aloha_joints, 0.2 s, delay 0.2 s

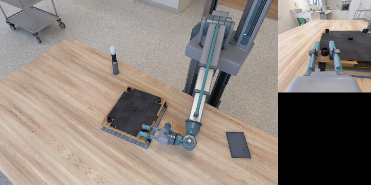R joints -17 72 129 130 -87 -89 -72, 768 -20 97, 29 -96 -5, -96 -29 0, 30. Torso joints 605. Base. Camera 1216 299 1032, -52 -40 -76, -59 80 -2
[-0.294, 1.249, 0.129, 0.130, -1.525, -1.557, -1.248, 0.31, 0.605, 0.000, 0.000, 0.000]

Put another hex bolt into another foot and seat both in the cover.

[-0.294, 1.261, 0.127, 0.128, -1.525, -1.559, -1.261, 0.31, 0.605, 0.000, 0.000, 0.000]
